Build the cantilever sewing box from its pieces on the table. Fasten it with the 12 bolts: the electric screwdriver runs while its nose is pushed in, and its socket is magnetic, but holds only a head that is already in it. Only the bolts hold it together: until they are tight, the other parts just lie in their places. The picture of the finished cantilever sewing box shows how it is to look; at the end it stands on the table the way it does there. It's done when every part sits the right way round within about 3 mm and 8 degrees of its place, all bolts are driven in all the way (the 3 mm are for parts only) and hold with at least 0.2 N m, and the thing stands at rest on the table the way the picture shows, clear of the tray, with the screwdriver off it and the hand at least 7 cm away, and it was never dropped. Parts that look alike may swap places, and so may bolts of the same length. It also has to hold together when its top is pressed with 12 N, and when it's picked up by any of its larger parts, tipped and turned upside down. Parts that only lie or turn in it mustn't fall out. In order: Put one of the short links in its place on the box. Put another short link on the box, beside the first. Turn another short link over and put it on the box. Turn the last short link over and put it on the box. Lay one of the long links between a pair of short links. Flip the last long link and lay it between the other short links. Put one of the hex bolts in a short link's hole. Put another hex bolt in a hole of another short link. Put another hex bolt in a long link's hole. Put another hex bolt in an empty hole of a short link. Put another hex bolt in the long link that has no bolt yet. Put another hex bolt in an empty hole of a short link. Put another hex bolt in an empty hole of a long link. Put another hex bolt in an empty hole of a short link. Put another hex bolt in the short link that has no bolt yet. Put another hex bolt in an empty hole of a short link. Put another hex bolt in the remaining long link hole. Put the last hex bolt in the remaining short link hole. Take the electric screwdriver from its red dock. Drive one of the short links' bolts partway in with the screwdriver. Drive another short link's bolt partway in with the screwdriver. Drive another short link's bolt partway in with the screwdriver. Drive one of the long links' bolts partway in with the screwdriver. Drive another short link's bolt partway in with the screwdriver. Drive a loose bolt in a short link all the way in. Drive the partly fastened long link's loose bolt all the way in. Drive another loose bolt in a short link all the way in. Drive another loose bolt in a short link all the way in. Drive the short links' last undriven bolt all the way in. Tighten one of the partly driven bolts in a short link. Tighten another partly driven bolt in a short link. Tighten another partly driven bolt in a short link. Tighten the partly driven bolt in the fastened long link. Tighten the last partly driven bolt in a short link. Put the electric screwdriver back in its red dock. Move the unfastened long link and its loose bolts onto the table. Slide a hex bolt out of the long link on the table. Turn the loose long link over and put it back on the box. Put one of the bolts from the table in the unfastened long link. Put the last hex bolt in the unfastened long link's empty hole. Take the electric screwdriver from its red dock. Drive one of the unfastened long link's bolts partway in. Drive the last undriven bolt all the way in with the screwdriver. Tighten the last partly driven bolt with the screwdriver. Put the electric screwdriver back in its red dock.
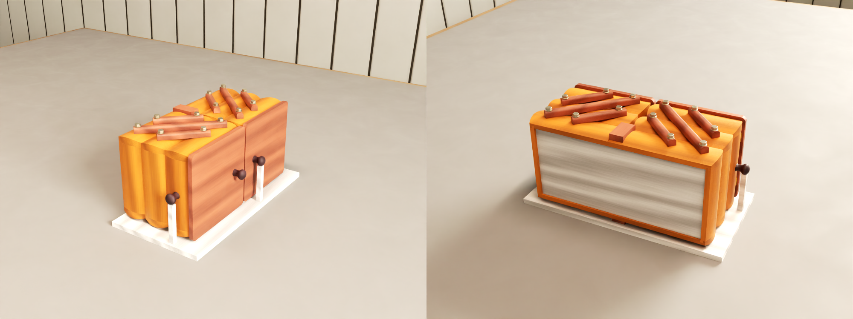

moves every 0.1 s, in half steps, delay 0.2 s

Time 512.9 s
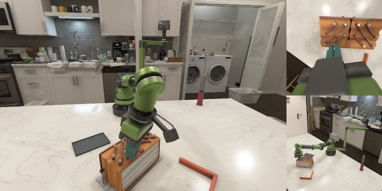C519 R490578334478597512548500588006e508541402

R499500496
R504502497
R506502499
R505500503
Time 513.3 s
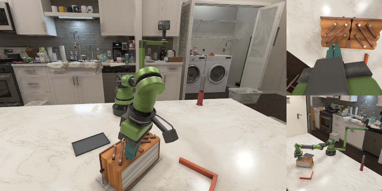C519 R490578333478597512548500588006e507541402

R503500506
hold
R496502499
hold
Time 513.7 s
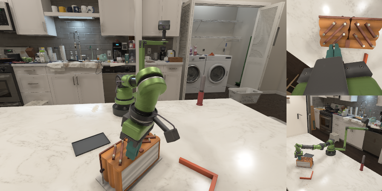C519 R491578334478597512548500588006e508541402

hold
hold
hold
hold
